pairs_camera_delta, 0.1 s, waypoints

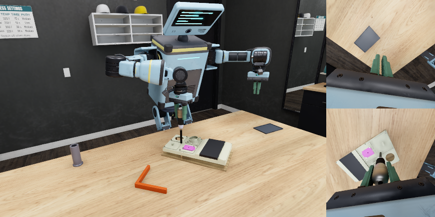R 88 39 959, 5 95 31, -71 -18 68, 34. L 573 -102 1183, 4 95 30, -84 -13 53, 7. Base. Camera 1294, -5 -95 -31

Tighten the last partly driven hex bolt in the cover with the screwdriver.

R: position x=-2 y=+0 z=-1 rotation rx=+0.1 ry=+0.0 rz=+0.1 grip=-34 | L: position x=+0 y=+0 z=+0 rotation rx=+0.0 ry=-0.1 rz=+0.2 grip=+1 | base forward=+0 left=+0 turn_left=+0.0
